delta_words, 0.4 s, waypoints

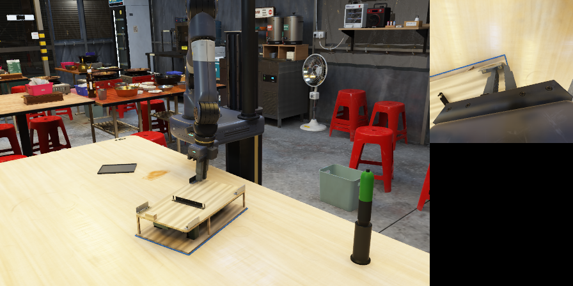R -59 489 1235, -12 99 8, 55 0 83, 15. Base. Camera 1332, -1 29 96, 100 3 0

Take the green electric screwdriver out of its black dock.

R right 1 up 4 near 1 open 2 B500500500
